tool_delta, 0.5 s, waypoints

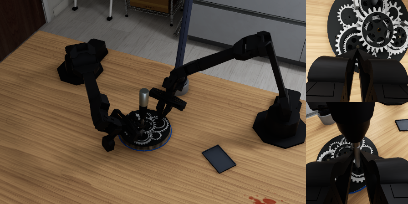R -59 1144 1101, 64 59 49, 58 5 -81, 11. L 13 1187 1182, -30 92 -27, -88 -16 45, 0. Camera 1231, -1 68 73, 100 1 0

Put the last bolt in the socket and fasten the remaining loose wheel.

R500500498502499499490 L500500500500500500501
